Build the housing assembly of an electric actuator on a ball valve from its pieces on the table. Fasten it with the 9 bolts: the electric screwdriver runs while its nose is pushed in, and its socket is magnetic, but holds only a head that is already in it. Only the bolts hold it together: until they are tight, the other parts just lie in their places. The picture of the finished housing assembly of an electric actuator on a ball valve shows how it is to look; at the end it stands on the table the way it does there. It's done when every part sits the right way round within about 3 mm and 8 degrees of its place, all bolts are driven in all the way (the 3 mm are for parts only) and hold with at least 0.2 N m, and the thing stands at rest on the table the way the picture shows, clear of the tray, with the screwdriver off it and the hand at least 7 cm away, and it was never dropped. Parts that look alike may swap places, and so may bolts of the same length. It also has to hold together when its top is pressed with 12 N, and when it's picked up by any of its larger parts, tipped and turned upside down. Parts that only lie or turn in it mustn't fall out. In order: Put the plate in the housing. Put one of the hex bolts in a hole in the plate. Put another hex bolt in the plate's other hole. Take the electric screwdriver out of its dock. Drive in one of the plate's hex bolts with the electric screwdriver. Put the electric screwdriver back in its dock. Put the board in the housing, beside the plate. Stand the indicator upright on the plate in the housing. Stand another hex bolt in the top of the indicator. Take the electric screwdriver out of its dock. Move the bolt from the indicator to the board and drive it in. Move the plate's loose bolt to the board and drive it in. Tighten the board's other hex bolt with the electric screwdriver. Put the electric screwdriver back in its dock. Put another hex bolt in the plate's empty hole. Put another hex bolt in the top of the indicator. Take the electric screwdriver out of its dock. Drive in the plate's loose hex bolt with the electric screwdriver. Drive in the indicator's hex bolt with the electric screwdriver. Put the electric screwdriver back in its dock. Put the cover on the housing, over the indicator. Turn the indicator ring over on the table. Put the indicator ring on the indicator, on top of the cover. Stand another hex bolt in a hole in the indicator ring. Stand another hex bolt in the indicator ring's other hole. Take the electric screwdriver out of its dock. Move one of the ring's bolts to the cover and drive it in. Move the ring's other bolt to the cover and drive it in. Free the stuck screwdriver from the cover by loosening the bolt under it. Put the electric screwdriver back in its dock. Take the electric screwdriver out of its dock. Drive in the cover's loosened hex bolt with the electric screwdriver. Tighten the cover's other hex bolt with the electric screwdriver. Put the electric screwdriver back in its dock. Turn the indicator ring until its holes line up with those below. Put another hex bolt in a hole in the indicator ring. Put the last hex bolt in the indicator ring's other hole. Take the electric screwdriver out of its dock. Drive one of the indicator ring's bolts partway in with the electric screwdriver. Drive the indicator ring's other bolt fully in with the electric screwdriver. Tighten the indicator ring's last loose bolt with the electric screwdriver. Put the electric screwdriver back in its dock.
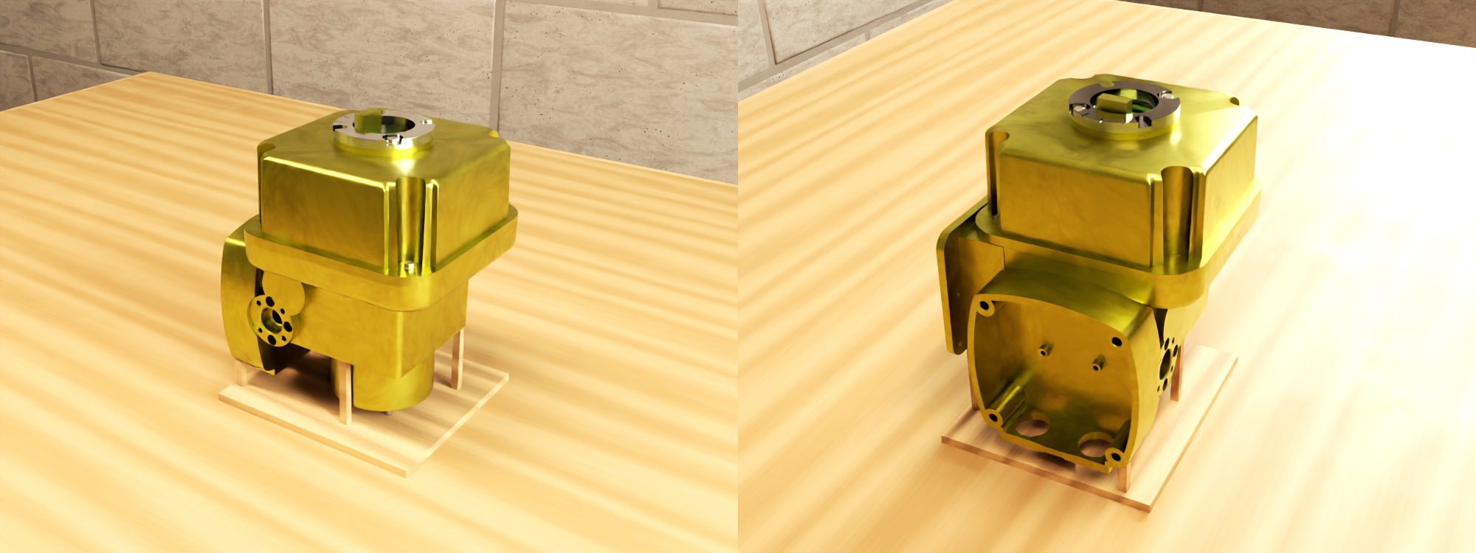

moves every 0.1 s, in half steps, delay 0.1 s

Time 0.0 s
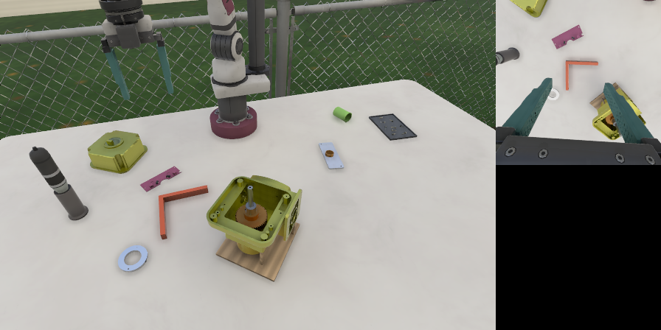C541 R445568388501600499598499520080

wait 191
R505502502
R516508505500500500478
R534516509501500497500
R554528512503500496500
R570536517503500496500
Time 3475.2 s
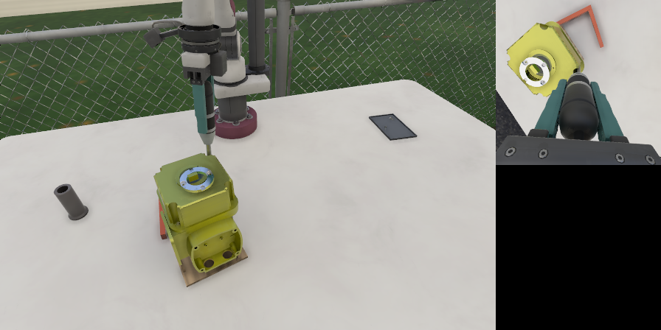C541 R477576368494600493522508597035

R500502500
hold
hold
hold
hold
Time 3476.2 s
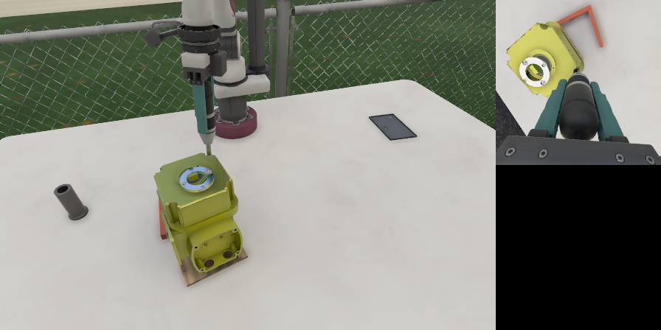C541 R477576368494600494523508597035

hold
R500500500502500499500
R500506500
R500502500
hold
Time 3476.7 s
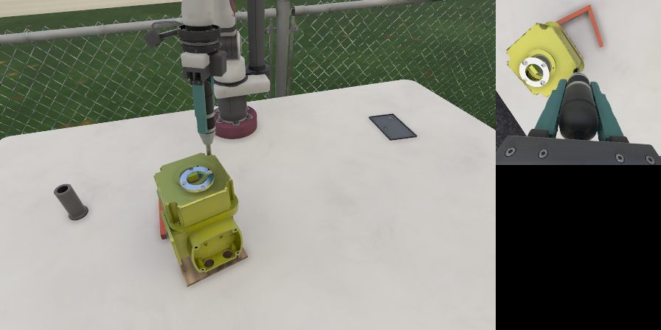C541 R477576368494600494522507597035

hold
hold
hold
hold
hold
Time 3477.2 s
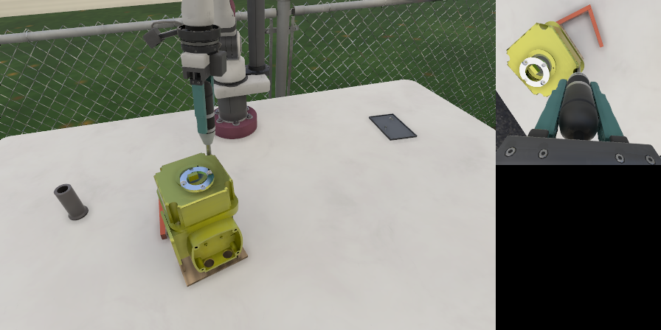C541 R477576369494600493523508597035

hold
hold
hold
hold
hold
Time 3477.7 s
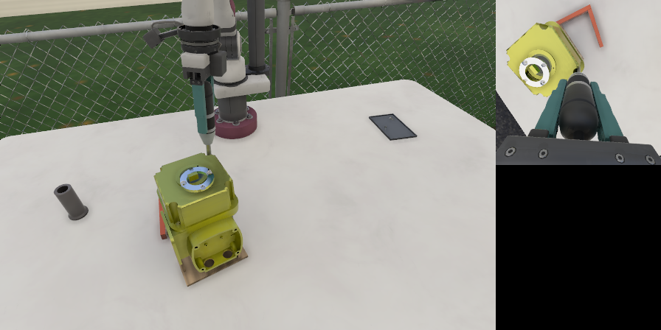C541 R477576369494600493523508597035

hold
hold
hold
hold
hold
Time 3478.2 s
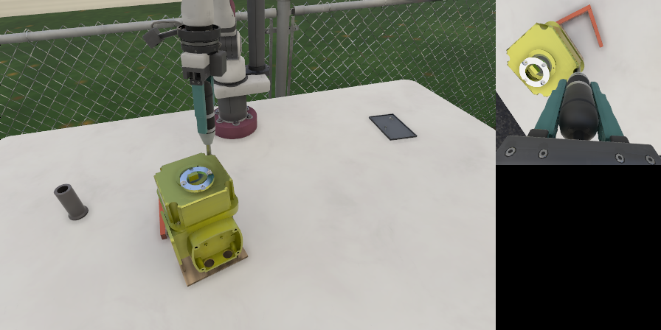C541 R477576369495600493523508597035

hold
hold
hold
hold
hold
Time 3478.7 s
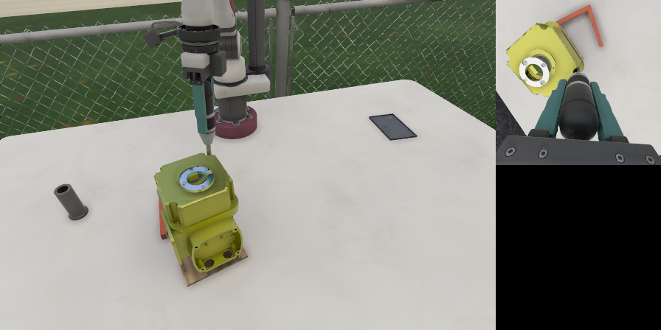C541 R477576368495600494523507597035

hold
hold
hold
hold
hold
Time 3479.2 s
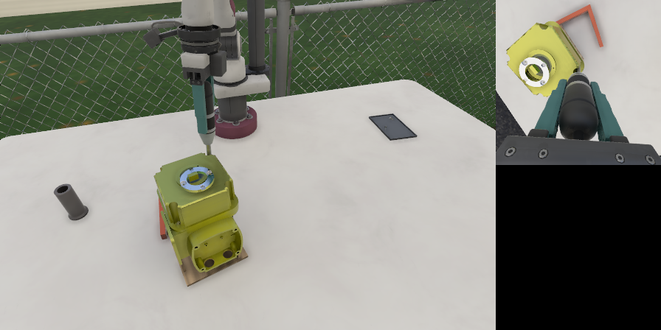C541 R477576369495600493523508597035

hold
hold
hold
hold
hold
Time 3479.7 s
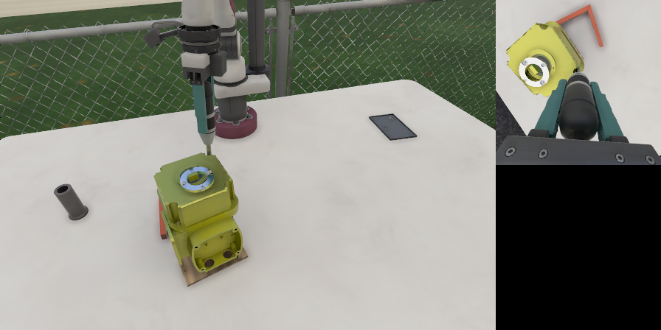C541 R477576368495600493523508597035

hold
hold
hold
hold
hold
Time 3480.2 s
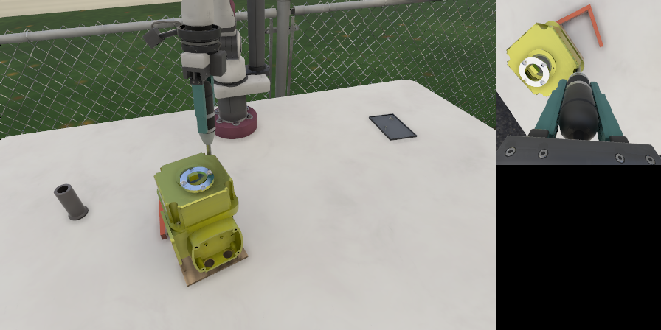C541 R477576369495600493523508597035

hold
hold
hold
R498502501499500498500
R494498501501500493500
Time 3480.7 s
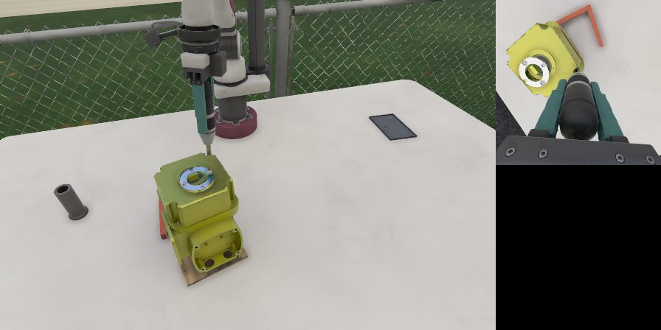C541 R477576369495600493523508597035

R491498500501500490500
R493500499501500490500
R495500498500498491500
R495498498504498491500
R495500496506500490500
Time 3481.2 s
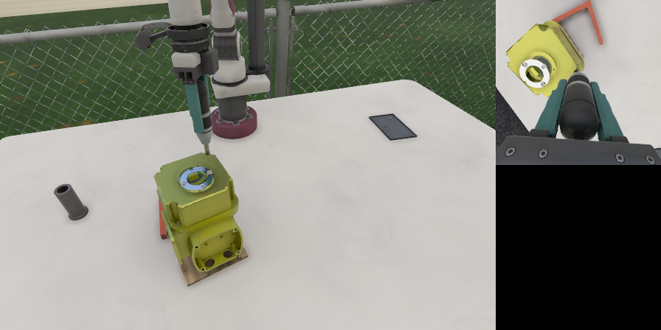C541 R475576369502600493522506597035

R496500493507500492500
R497502495505500493500
R498500496
hold
hold
